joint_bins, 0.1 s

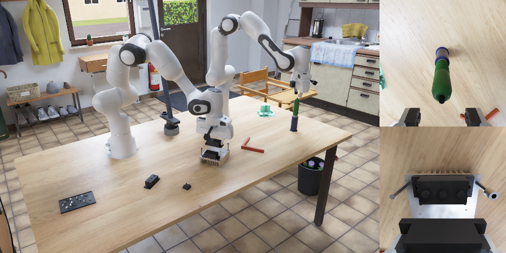R joints 10 21 33 131 -20 34 -60, 440 6 118, 0 0 -100, -88 -47 1, 66. L joints -18 -4 -18 137 -2 47 25, 453 647 248, 0 0 -100, 87 -50 0, 49. Camera 1549 -870 845, -76 50 -41, 56 83 -3

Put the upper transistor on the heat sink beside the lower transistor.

129 130 127 128 126 127 129 177 128 128 128 128 128 128 128 156
